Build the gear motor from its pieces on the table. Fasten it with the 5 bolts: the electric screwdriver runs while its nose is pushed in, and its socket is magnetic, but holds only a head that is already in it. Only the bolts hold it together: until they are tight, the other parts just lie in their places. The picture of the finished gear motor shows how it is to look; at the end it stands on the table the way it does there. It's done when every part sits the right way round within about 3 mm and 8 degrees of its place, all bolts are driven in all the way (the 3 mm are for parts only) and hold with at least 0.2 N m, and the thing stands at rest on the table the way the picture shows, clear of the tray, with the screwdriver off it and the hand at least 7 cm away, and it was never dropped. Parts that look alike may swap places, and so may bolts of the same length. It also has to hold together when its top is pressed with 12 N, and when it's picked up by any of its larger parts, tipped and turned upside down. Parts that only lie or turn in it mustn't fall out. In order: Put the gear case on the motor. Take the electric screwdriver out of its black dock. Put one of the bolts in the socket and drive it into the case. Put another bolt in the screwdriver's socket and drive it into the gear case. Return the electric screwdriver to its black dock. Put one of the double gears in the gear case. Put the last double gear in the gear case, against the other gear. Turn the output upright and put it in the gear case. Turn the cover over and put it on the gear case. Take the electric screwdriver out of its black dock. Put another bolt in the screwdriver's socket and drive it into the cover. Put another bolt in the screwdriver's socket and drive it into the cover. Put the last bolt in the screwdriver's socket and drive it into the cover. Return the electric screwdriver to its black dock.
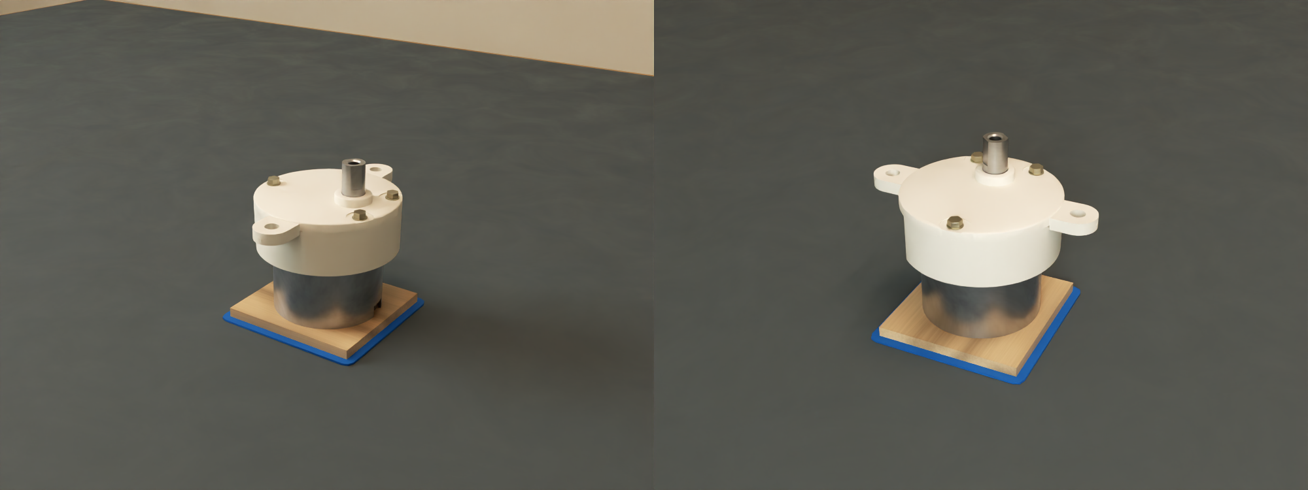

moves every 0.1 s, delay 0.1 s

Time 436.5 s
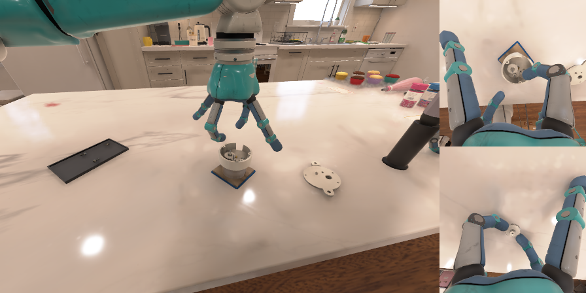C537 R654564338500600500591500458021t500482610i594500610m500516611r405500609e635483273 L506538321501600501561499579044t500529611i594500610m500471612r408500612e439491293 E495535

Ri495500504r505500504
Ri495500504r505500504
Ri495500504r505500504
Ri495500504r505500504
Rr505500504
hold
Rr505500504
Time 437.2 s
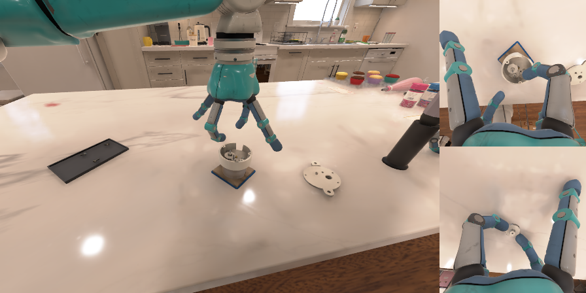C537 R654564338500600500591500458020t500482611i591500613m500516611r409500613e635483273 L506538321501600501561499579044t500529611i594500610m500471612r408500612e439491293 E495535

hold
Rr504500503
hold
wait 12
Rt500503499
hold
